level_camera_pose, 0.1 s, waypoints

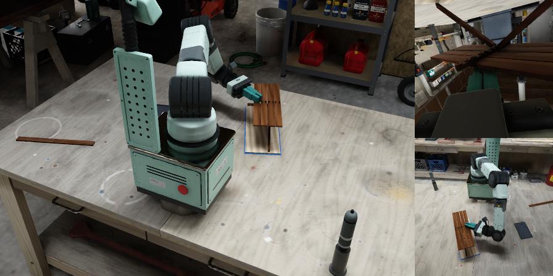R 184 862 1464, 69 13 -71, 72 -1 69, 6. Camera 1003, -1 58 81, 100 1 0
R546715616569513429572499569006

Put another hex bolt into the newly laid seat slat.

R546716616569514429571500570000
